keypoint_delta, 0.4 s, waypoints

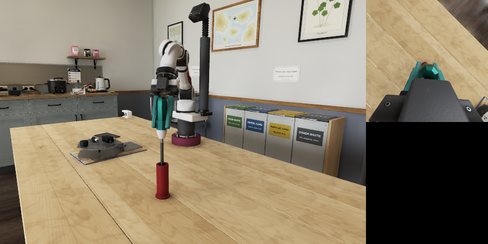R -65 140 681, -9 91 -40, -97 0 22, 31. Camera 377, 0 19 98, 100 -1 0

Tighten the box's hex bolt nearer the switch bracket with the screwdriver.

R485466524462499507523500496
